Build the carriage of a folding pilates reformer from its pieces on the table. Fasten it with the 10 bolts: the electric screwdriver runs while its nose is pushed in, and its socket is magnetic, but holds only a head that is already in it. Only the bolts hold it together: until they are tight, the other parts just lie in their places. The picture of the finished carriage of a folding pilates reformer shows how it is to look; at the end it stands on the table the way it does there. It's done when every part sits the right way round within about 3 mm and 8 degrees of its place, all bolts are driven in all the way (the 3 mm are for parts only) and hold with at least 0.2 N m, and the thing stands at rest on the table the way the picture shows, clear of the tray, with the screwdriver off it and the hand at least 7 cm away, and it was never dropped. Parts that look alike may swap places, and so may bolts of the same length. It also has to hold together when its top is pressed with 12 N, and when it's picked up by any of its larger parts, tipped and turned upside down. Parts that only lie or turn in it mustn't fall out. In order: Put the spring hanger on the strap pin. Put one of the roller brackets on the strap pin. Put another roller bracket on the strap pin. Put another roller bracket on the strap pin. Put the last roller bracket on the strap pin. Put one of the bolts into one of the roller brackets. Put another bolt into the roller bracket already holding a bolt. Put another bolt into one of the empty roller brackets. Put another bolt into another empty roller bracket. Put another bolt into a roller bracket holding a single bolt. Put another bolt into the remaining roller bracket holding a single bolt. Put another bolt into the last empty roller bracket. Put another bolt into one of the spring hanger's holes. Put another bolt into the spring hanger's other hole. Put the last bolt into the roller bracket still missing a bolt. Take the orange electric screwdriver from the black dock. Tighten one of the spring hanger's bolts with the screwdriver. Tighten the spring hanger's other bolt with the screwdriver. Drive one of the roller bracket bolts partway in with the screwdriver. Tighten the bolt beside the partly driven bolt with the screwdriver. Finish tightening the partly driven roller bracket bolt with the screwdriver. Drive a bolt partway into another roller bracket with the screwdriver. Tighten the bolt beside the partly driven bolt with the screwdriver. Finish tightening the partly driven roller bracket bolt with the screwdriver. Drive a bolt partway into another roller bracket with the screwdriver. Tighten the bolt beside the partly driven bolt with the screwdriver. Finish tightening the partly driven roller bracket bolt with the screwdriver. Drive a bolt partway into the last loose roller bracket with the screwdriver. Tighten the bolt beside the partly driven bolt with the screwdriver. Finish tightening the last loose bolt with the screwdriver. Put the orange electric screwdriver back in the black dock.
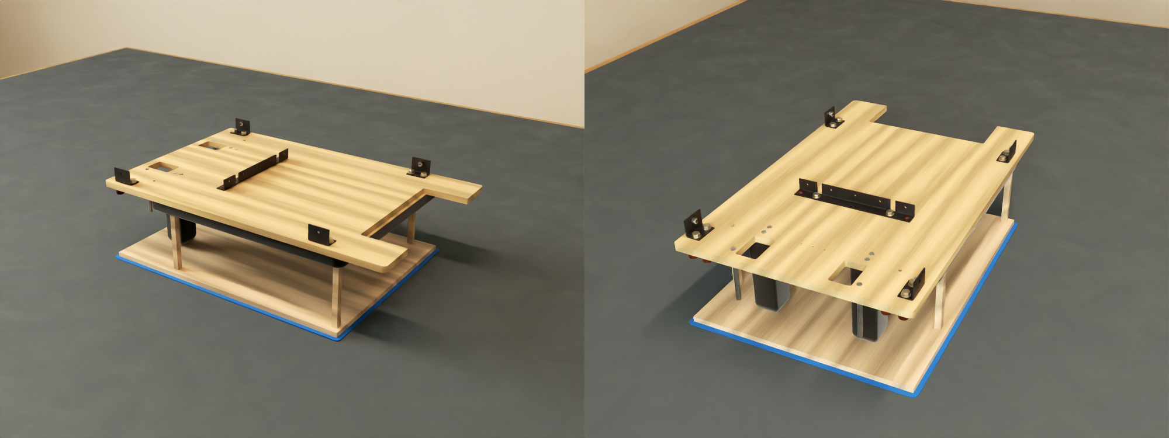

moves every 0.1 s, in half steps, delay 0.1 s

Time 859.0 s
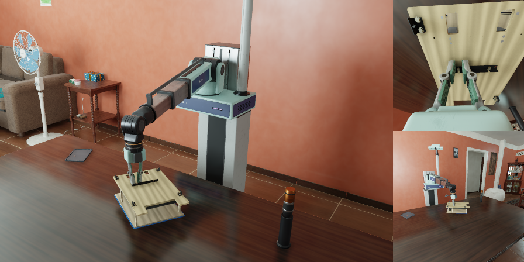C520 R442673580502600492590502545021e451613606

hold
hold
hold
hold
hold
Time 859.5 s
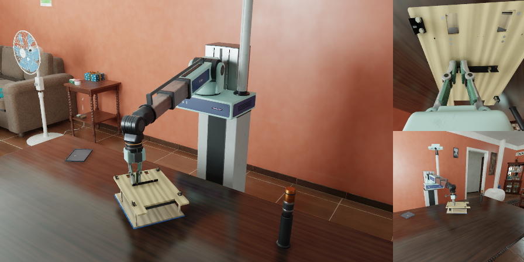C520 R442673580502600492590502545010e451613606

R500500498
R500496498
R500480498
R500464500
R500454500
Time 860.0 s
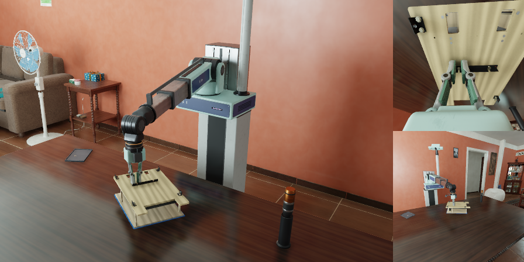C520 R442672580502600492590502544011e451611606

R500458502
R500470500
hold
R500494500
hold
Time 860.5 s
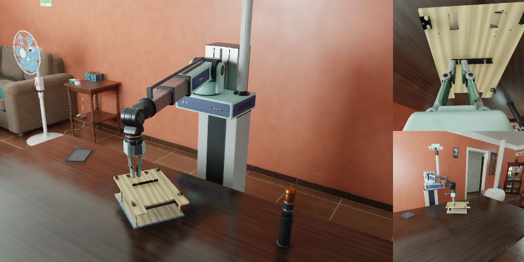C520 R442666580502600492590502544011e451606606

hold
hold
hold
hold
hold
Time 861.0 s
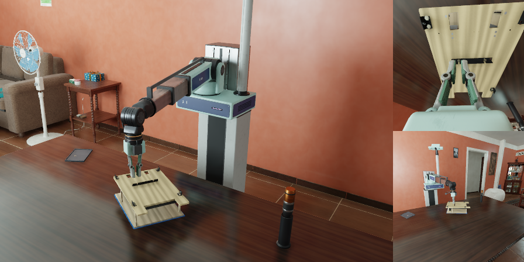C520 R442665580502600492590502544011e451606606

hold
hold
hold
hold
hold
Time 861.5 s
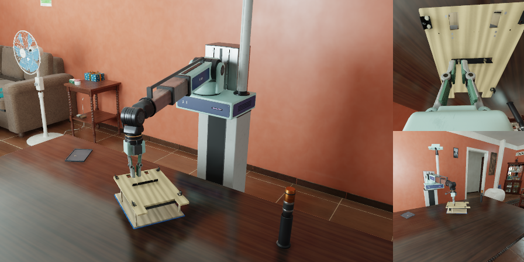C520 R442665580502600492590502544011e451606606

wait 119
R497496506502506500500
R493490515502516500500
R484484530502528498500
R475478544502540498500
R468478559504554499500
R462484572504564499500
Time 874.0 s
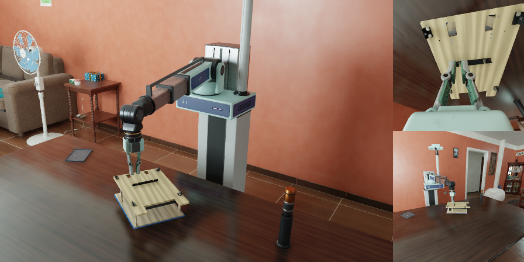C520 R439663585502600493596501530011e448603611

R455494585506572499500
R448506592506576499500
R450526594506578499500
R452546591504576499500
R460566580504568499500
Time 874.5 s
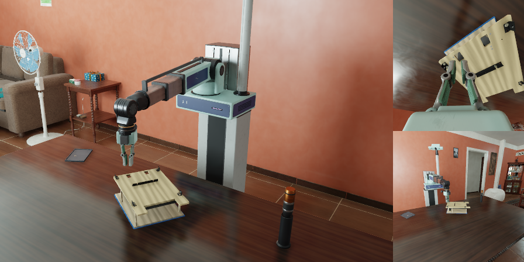C520 R430664602500600497598500480011e441605626

R467578565504556501500
R477584548504544501500
R483580534502532500500
R490564520502520500500
R493548513502512500500
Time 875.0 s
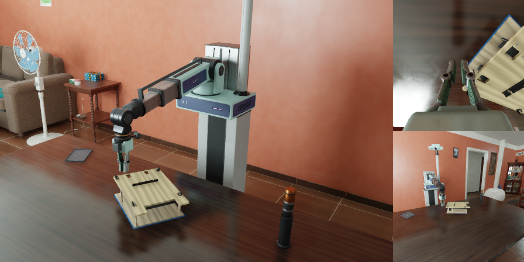C520 R424679613499600499585500447011e437618634

R497528506
hold
hold
hold
hold
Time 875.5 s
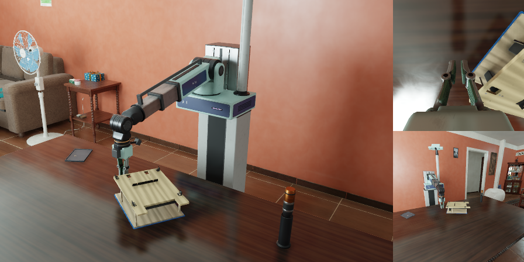C520 R424684614499600500583501444011e437621634

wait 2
B500496500
B500490500
B501482500
B501475500
B500468500
B500462501
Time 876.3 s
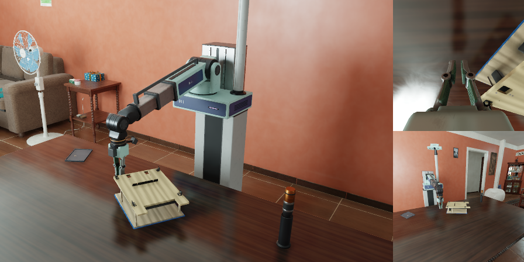C520 R416684618499600500583501444011e428621640

B500456501
B500450500
B500445500
B500441501
B500437501
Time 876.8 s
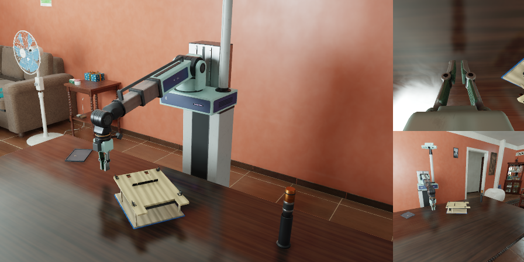C520 R395684633499600500583501445011e405621655

B500434500
B501432500
B501430501
B499428501
B499428501
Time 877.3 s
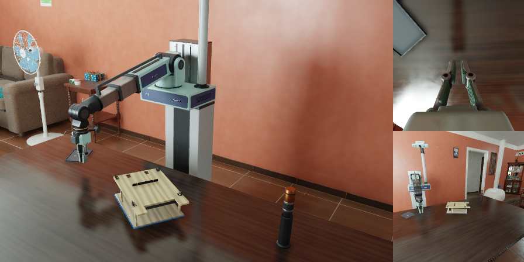C520 R367684651499600500583501445011e381621671

B501429500
B501430500
B499432501
B499435501
B501439500
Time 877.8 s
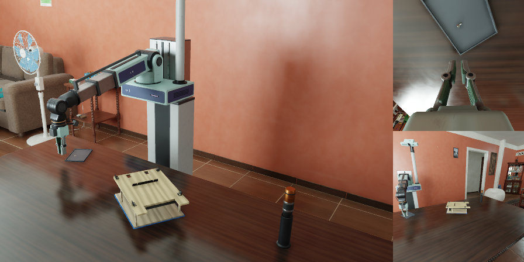C520 R333683675499600500583501445011e343621697

B500443500
B499447501
B500452501
B500458500
B500464500
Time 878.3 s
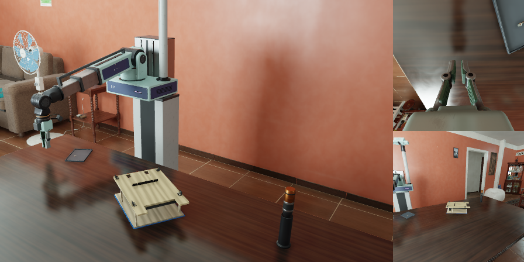C520 R309684691499600500584501445011e320621713

B500470500
B500477500
B500485500
B500493500
hold
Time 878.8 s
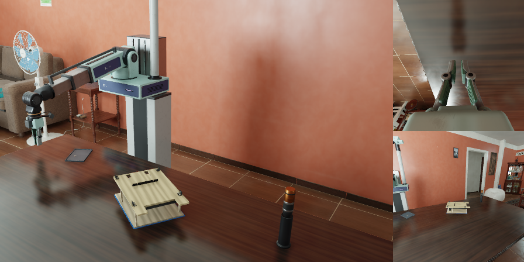C520 R298684698499600500584501445011e311621719

hold
hold
hold
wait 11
R502498500500502498500
R506496499499506494500
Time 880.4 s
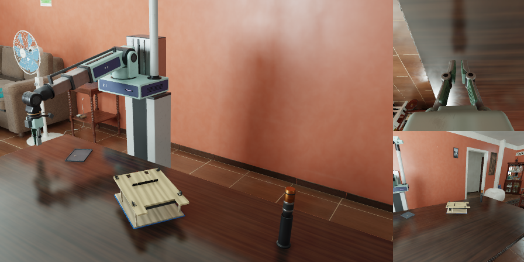C520 R298684698499600500584501445011e311621719

R513492494501512486500
R524488490503518476500
R538488485505526464500
R554488482507534454500
R567492480508540447500
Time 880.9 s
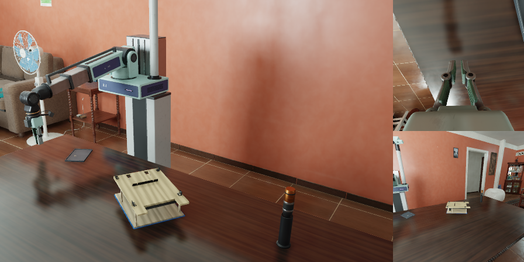C520 R301682697510599500578492438011e308620717

R575496480511544443500
R577500478515544442500
R575504478519540443500
R575506478521538443500
R579506478525538442500
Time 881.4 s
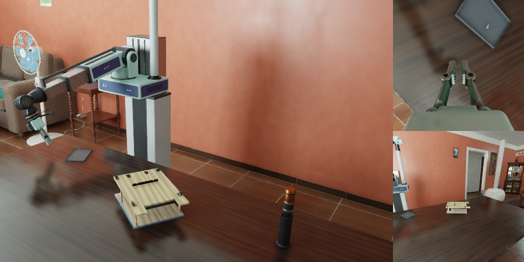C520 R317681693549587501547474416011e302628712

R584508477528536438500
R584510477532534439500
R584516477534530437500
R579518478536528440500
R571520481535524444500
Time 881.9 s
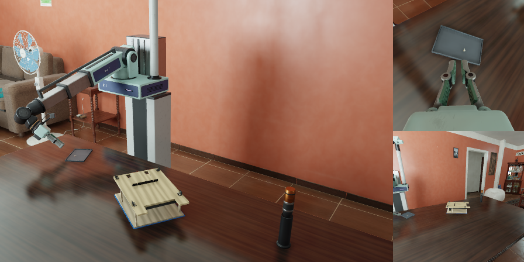C520 R332683689577563501518479404011e301640708

R558522485532518451500
R543520488526514462500
R530518491519508473500
R519512495512506482500
R509508498
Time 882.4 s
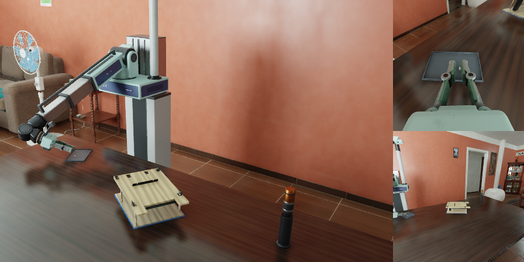C520 R344687686594535501501498400011e303659705

hold
hold
hold
R500500500
hold
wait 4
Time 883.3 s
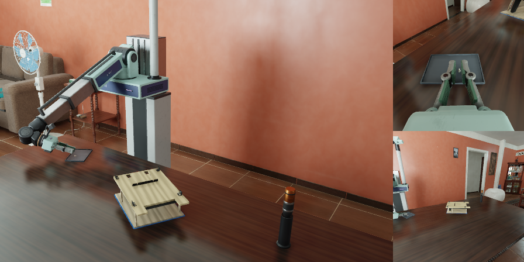C520 R345688685595532500500500400011e303660705

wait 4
R502504500
R504506501
R504510499502498500500
R506510499
R507512497
R506512499
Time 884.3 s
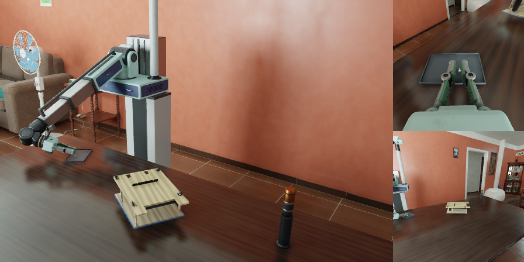C520 R346689685595532501501501400011e304662704

R506512499
R506512499500498500500
R504510499
R504510499
R502508498
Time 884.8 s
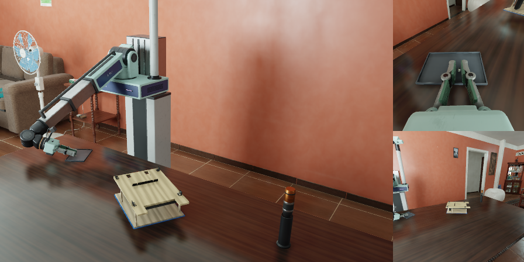C520 R347692685595532502502501400011e305664704

R502508500
R500508500
R500508500
R500506500
R500500500
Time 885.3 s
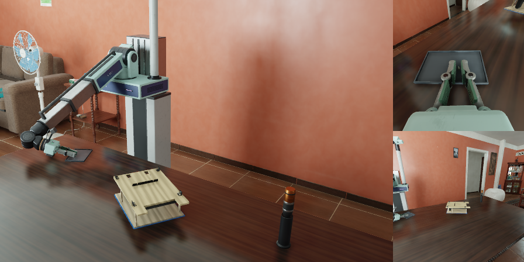C520 R347693685595532502502500400011e305665704

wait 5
R500500500500500500489
hold
hold
hold
hold
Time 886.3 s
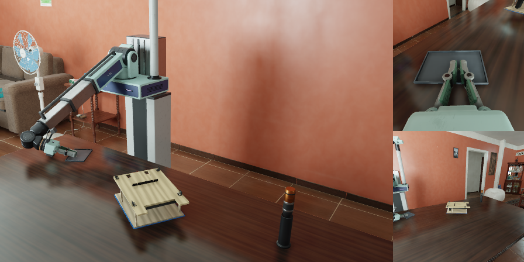C520 R347693685595532502502501400006e305665704

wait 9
R500498500
R502494500498500500500
R505486497491496502500
R512478492480492506500
R524470482465486512500
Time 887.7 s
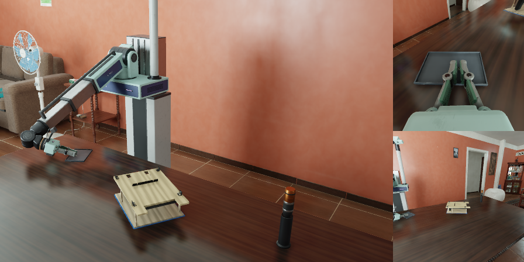C520 R347692685595533502503498400006e305664704

R540466473452480515500
R553464465439474519500
R565468459431468521500
R572468451426464523500
R579468446426460525500
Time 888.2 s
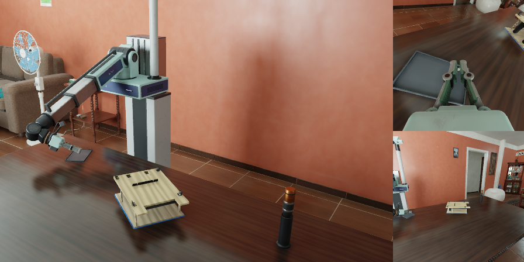C520 R358685678589546503524459412006e318651697

R581468440426458525500
R583470440426456525500
R581472438428452523500
R581474438430450523500
R583474436433446522500
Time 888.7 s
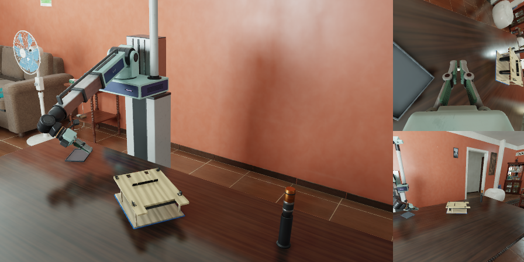C520 R375679666579561503555430454006e337638687

R585474437433444522500
R588472435435440522500
R590472434434438524500
R594474434436434525500
R594478432439432523500
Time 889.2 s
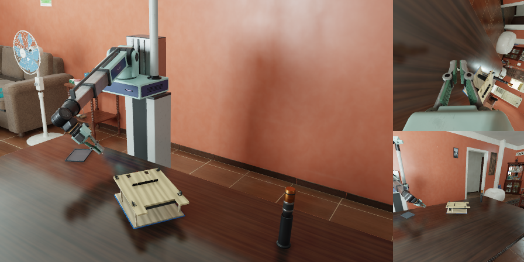C520 R392674654568574503573433514006e358627675

R590480434443430522500
R586482435447432522500
R586482435449430523500
R590480436451426523500
R592480434453422522500
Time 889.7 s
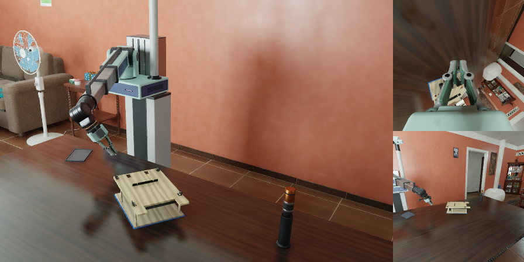C520 R410670641554584503560459569006e380618663

R594478434457420522500
R592478436459420523500
R590480436461420521500
R588482435466420520500
R588484435470420521500
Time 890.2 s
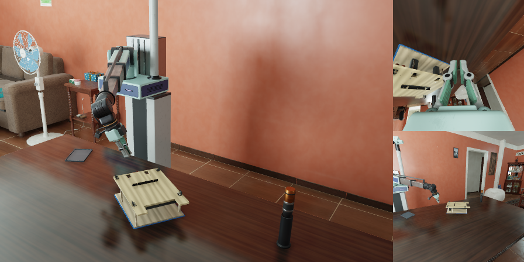C520 R428666628539592504515490598006e404611650

R587486437472418521500
R587486437474418521500
R587488439478416520500
R584490443480416521500
R581496448484416521500
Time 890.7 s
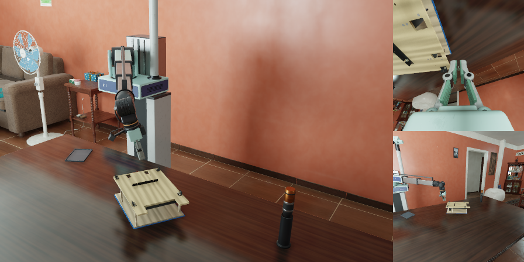C520 R445664616523597505459505591006e429606637

R576498451486416520500
R567502458490422519500
R555504466493430517500
R541506475495446513500
R525506484496460509500
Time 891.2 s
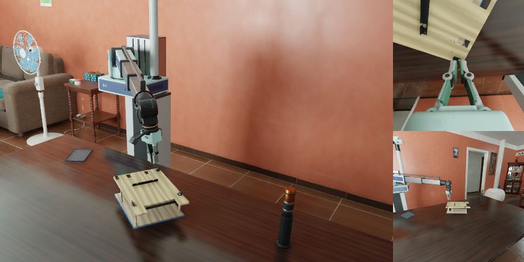C520 R458664608507600506419503558006e448605629

hold
R505502497500488502500
hold
hold
hold
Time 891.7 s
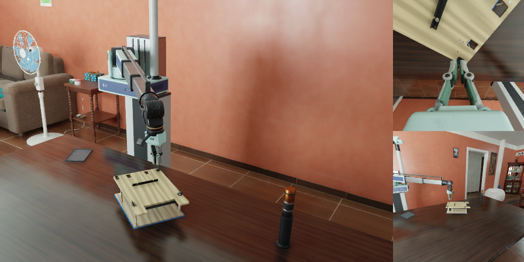C520 R460664607505600506413501549006e451606628

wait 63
R500502500
R498514498498500502500
R498528498
R498538498497500504500
R498538498497500504500
R498530500
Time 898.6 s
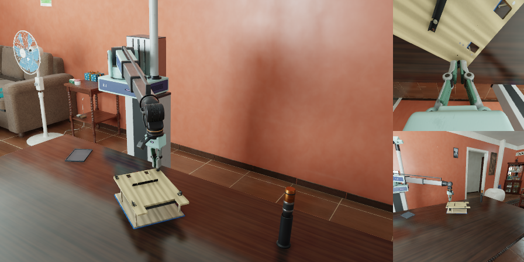C520 R460669606503600504413501549006e451609628

R500518500
R500510500
hold
hold
hold
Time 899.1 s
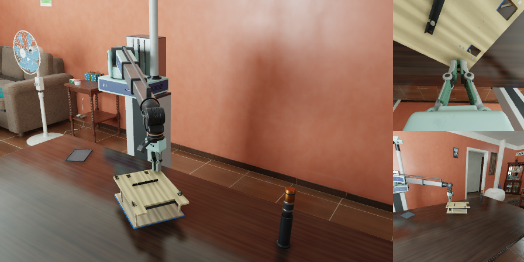C520 R460672606503600504413500549006e452612628

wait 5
R500502500500500498500
R500504500502500498500
R500506500
hold
R500506500
hold
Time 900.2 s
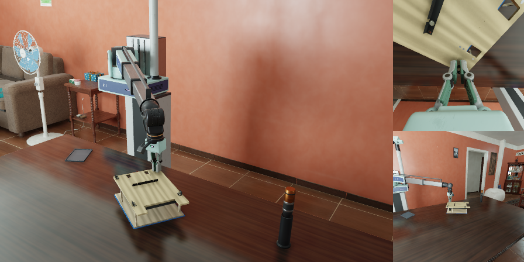C520 R460673606503600505413500549006e452613628

R500506500
hold
R500504500
R502504500
R502506500498500500500
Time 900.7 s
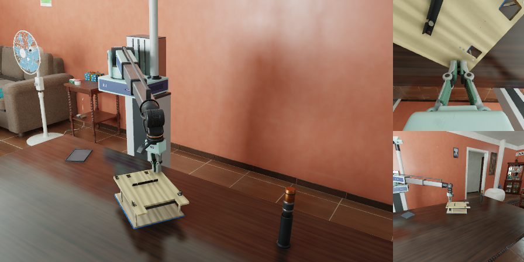C520 R460673606503600505413500549006e452614628

R502506500496500499500
R502504500
hold
hold
hold
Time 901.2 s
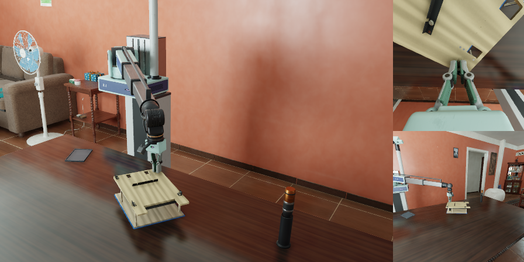C520 R460673607504600503413502549006e452614629

hold
R500502500
hold
hold
hold
hold
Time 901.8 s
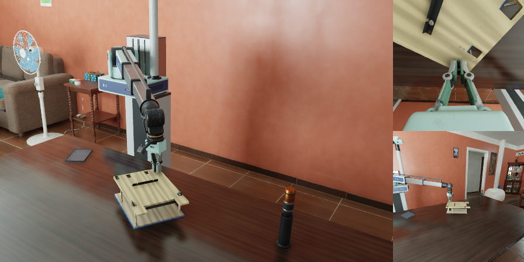C520 R460673607504600503413502549006e452614629

hold
hold
hold
R502504500
R502504500502500498500
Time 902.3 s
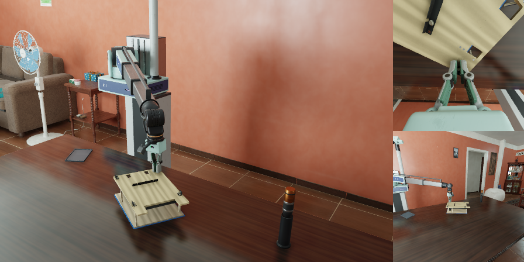C520 R460673607504600503413502549006e451614629

hold
hold
hold
hold
hold
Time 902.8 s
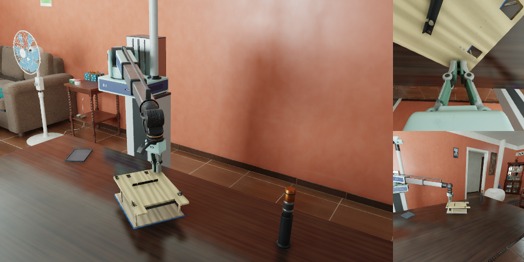C520 R460673606504600504413502549006e451614628

hold
hold
hold
hold
hold
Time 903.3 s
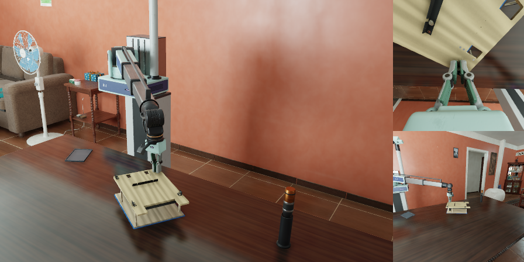C520 R460673606504600504413502549006e451614628

hold
hold
hold
R502502500502500498500
hold
R502504500
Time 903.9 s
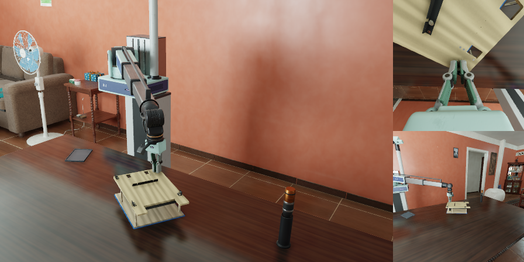C520 R460673606504600504413502549006e451614628

hold
hold
hold
hold
hold
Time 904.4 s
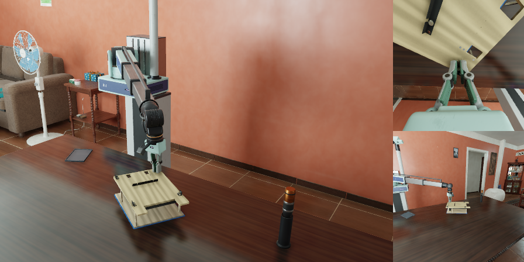C520 R460674606505600505413502549006e451614628

hold
hold
hold
hold
hold
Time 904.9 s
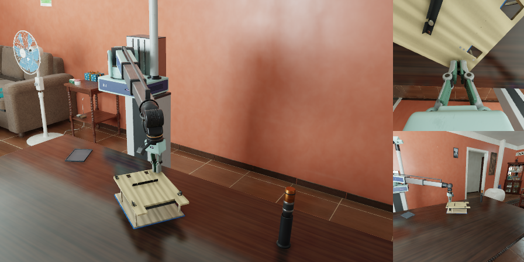C520 R460674606505600505413502549006e451614628

R502504500500500498500
R500504500501500496500
hold
R500504500501500496515
R502504500500500498505
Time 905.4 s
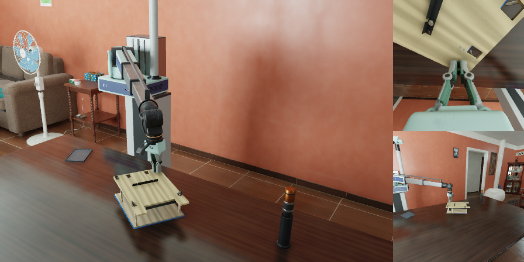C520 R460674606506600505413503549006e450614628

hold
R498504502
hold
R500502500
R500500500
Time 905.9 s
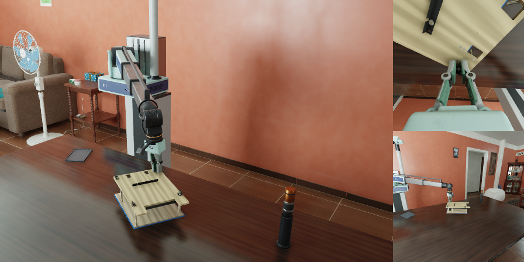C520 R460673606507600505413503549011e450614628

R500490500
R500476500
R500456500
R500438500
R500436500
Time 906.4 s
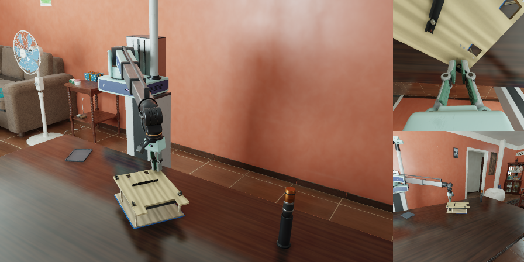C520 R460670606507600505413503549011e450611628

R500446500
R500466500
R500482500
hold
hold
